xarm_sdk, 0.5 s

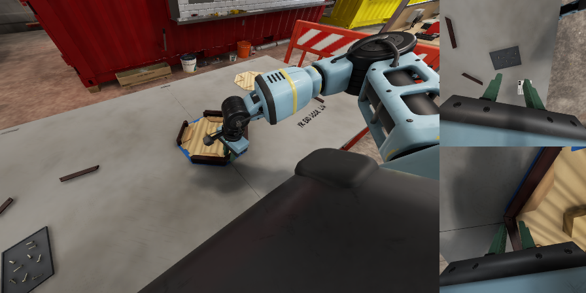R 456 -262 39, 6 -1 -100, 99 9 5, 27. L 452 368 257, 0 -1 -100, -96 29 0, 45. Base. Head -34 50. Camera 195 -43 496, 54 -36 -77, -55 -83 0
right.set_servo_cartesian([455.8, -261.7, 39.5, 176.9, 0.8, 95.3])
right.set_gripper_position(206)
left.set_servo_cartesian([451.7, 368.4, 257.3, -179.9, -0.5, -106.7])
left.set_gripper_position(345)
base.move(0.0, 0.0, 0.0)
head.move(-33.7, 49.9)

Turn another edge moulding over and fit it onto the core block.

right.set_servo_cartesian([455.1, -262.4, 81.7, 176.9, 0.8, 95.4])
right.set_gripper_position(252)
left.set_servo_cartesian([451.7, 368.4, 257.0, -179.9, -0.5, -106.7])
